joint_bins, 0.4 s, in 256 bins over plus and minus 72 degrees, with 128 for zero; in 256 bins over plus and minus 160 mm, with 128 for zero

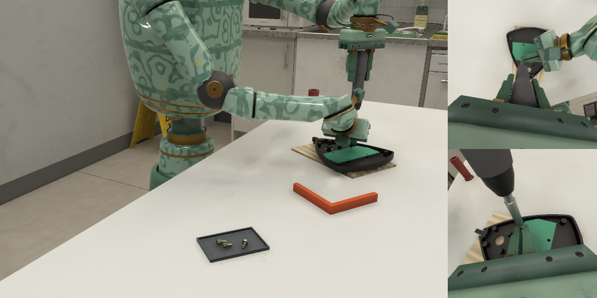R joints 37 1 -29 59 90 -80 125, 509 50 49, 1 81 -58, 100 -1 0, 4. L joints 73 15 -63 85 115 -136 74, 507 63 222, 0 0 -100, -62 -78 0, 35. Torso joints 350. Base. Camera 777 -1150 455, -46 82 -34, 87 49 0

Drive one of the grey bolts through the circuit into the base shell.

128 128 128 128 128 128 128 1 126 127 131 127 128 124 105 56 128 128 128 128
